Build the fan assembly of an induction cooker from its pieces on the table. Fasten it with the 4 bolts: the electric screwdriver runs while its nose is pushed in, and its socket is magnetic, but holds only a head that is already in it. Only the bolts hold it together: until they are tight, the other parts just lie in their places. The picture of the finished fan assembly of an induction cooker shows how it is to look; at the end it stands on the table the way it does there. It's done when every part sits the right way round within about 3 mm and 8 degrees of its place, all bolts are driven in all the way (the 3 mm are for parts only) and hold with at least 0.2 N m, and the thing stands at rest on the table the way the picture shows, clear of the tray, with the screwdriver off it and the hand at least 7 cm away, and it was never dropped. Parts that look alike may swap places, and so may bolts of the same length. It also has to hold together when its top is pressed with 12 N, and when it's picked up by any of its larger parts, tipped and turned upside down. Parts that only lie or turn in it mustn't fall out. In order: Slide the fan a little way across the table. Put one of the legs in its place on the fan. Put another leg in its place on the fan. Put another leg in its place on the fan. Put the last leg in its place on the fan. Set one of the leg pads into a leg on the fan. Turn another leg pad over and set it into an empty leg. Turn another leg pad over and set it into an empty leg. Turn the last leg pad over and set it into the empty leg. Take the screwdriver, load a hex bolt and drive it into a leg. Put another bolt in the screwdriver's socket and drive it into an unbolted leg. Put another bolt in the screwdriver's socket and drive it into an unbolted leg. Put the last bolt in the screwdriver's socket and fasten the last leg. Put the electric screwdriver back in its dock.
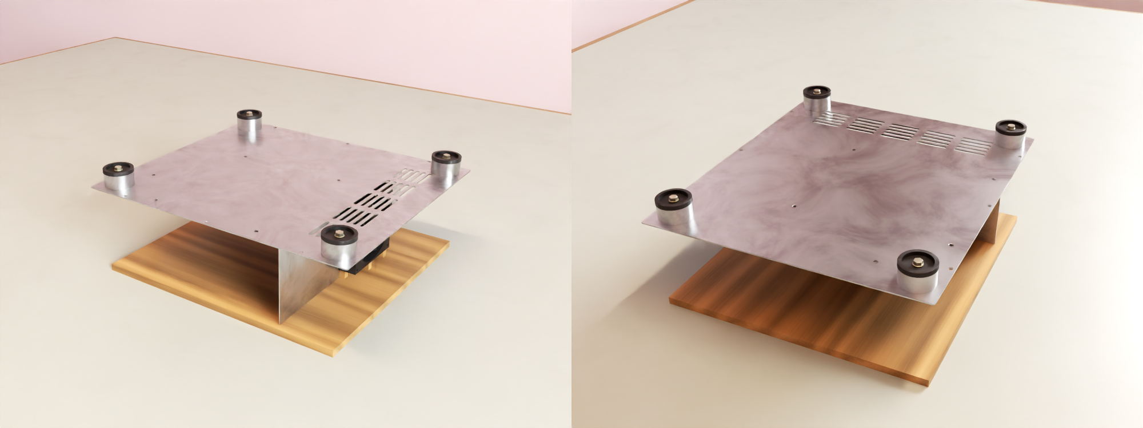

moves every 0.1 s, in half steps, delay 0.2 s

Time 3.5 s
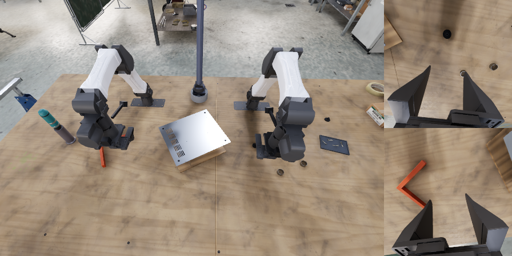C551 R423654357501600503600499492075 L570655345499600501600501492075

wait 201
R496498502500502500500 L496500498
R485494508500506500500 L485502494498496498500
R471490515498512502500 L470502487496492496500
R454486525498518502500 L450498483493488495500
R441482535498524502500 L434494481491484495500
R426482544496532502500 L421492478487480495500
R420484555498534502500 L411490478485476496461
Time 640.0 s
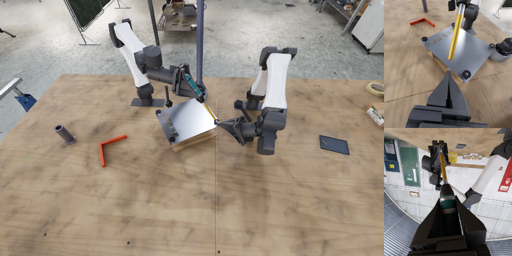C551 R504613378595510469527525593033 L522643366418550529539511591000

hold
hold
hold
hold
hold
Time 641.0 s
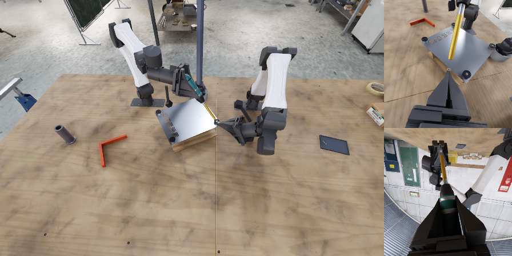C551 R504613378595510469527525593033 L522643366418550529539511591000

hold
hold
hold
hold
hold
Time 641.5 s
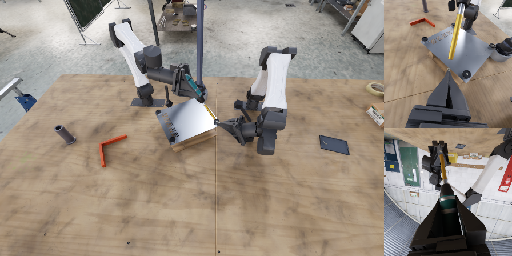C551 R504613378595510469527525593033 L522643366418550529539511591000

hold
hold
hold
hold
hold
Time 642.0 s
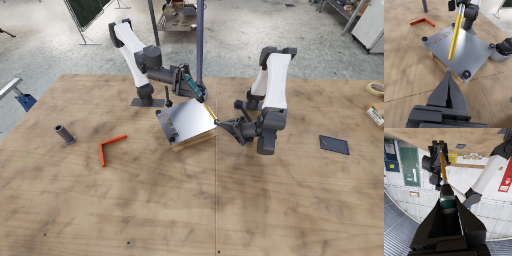C551 R504613378595510469527525593033 L522643366418550529539511591000

hold
hold
hold
hold
hold
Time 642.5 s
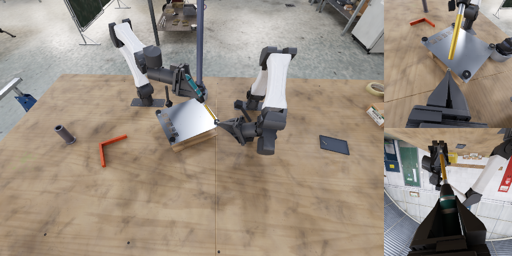C551 R504613378595510469527525593033 L522643366418550529539511591000

hold
hold
hold
hold
hold
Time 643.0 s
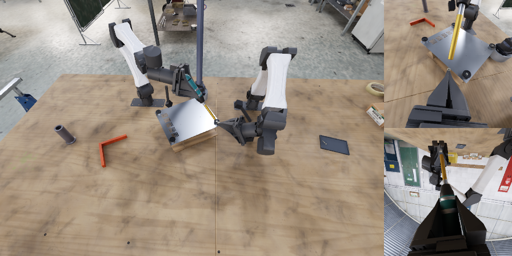C551 R504613378595510469527525593033 L522643366418550529539511591000

hold
hold
hold
hold
hold
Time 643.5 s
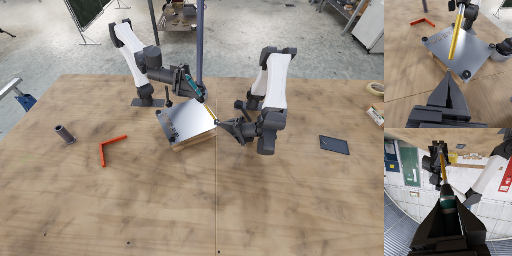C551 R504613377595510469527525593033 L522643366418550529539511591000

hold
hold
hold
hold
hold
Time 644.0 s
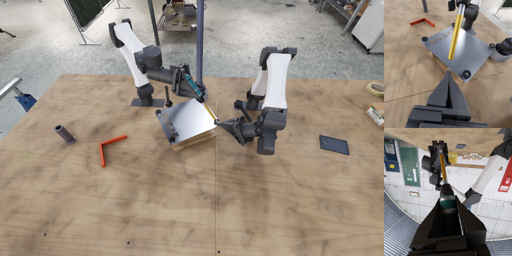C551 R504613377595510469527525593033 L522643366418550529539511591000

hold
hold
hold
hold
hold
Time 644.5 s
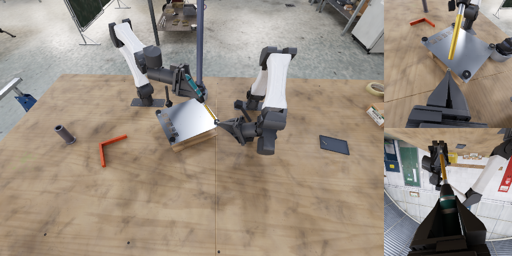C551 R504613377595510469527525593033 L522643366418550529539511591000

hold
hold
hold
hold
hold
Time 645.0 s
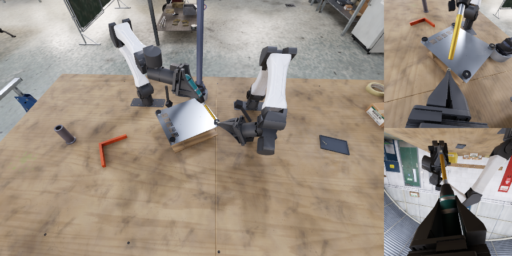C551 R504613377595510469527525593033 L522643366418550529539511591000

hold
hold
hold
hold
hold
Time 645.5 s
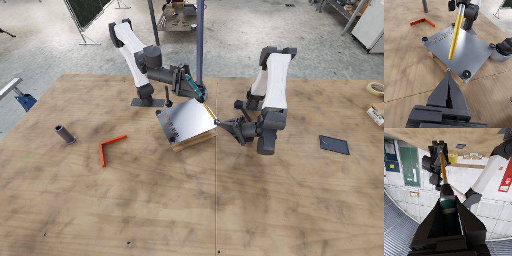C551 R504613377595511469527525593033 L522643366418550529539511591000

hold
hold
hold
hold
hold
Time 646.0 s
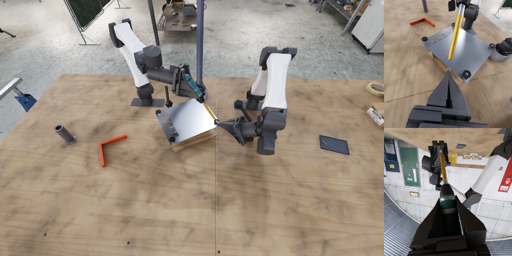C551 R504613377595511469527525593033 L522643366418550529539511591000

hold
hold
hold
hold
hold
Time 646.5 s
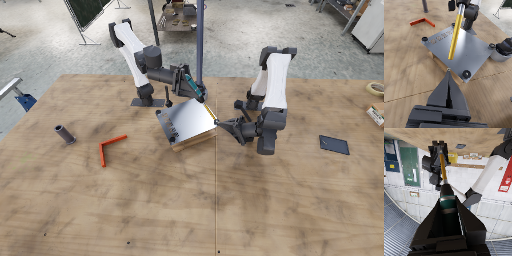C551 R504613377595511469527525593033 L522643366418550529539511591000

hold
hold
hold
hold
hold
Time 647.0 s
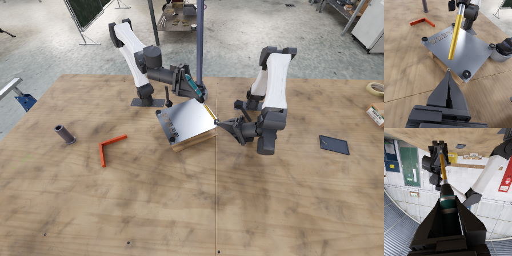C551 R504613377595511469527525593033 L522643366418550529539511591000

hold
hold
hold
hold
hold
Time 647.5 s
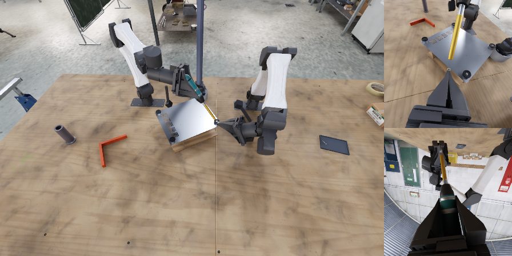C551 R504613377595511469527525593033 L522643366418550529539511591000

hold
hold
hold
hold
hold
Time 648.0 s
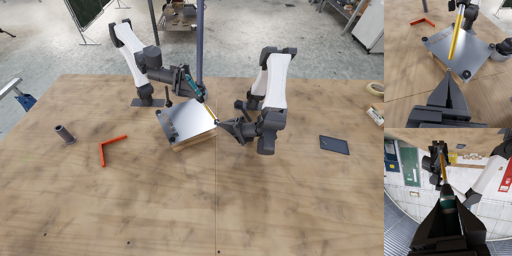C551 R504613377595511469527525593033 L522643366418550529539511591000

hold
hold
hold
L498496502
R504452498 L497492510502500500500
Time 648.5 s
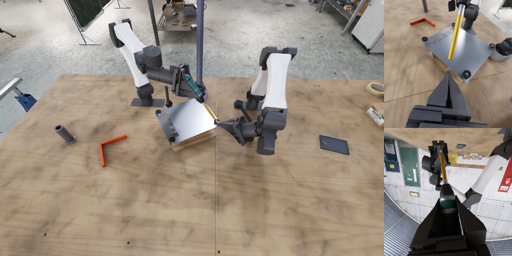C551 R504613377595511469527525593033 L522643366418550529539511591000

R504450498483500490500 L496488515500502500500
L494482515
L494484515
R504446498483498488500 L495488513
R504450498485498488500 L495490511
